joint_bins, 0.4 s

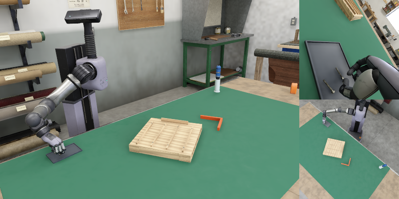R joints 138 136 72 84 -97 -79 -50, 216 -602 15, 0 0 -100, 100 -1 0, 3, tips 15 28 90, 15 51 91, 5 36 62, -8 34 55. Torso joints 672. Base. Camera 1005 -1321 654, -36 86 -37, 93 37 -4

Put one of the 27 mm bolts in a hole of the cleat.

131 131 124 130 126 130 126 9 128 128 128 128 128 128 128 128 128 128 128 128 128 128 128 128
